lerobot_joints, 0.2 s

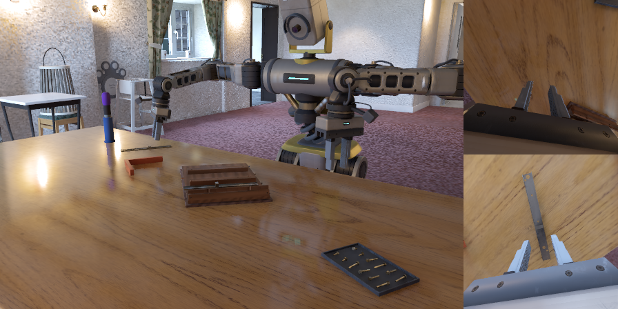R joints 87 115 -95 112 83 -73 30, 257 -554 811, 15 -9 -98, -53 -85 0, 42. L joints 97 63 -93 114 94 -91 -70, 400 269 872, 0 0 -100, 86 -50 0, 32. Torso joints 301. Base. Camera 1312 636 1151, -77 -59 -26, -61 79 0
{"right_j1.pos": 86.6, "right_j2.pos": 114.9, "right_j3.pos": -95.4, "right_j4.pos": 112.0, "right_j5.pos": 83.0, "right_j6.pos": -73.1, "right_j7.pos": 30.1, "right_grip.pos": 38, "left_j1.pos": 96.8, "left_j2.pos": 63.3, "left_j3.pos": -93.1, "left_j4.pos": 113.9, "left_j5.pos": 94.0, "left_j6.pos": -91.5, "left_j7.pos": -69.6, "left_grip.pos": 29, "t1.pos": 300.8, "forward.pos": 0.0, "left.pos": 0.0, "turn_left.pos": 0.0}

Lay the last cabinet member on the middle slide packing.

{"right_j1.pos": 85.8, "right_j2.pos": 112.1, "right_j3.pos": -97.9, "right_j4.pos": 108.4, "right_j5.pos": 82.6, "right_j6.pos": -69.7, "right_j7.pos": 29.6, "right_grip.pos": 38, "left_j1.pos": 96.8, "left_j2.pos": 63.3, "left_j3.pos": -93.1, "left_j4.pos": 113.9, "left_j5.pos": 94.0, "left_j6.pos": -91.5, "left_j7.pos": -69.6, "left_grip.pos": 29, "t1.pos": 300.8, "forward.pos": 0.0, "left.pos": 0.0, "turn_left.pos": 0.0}
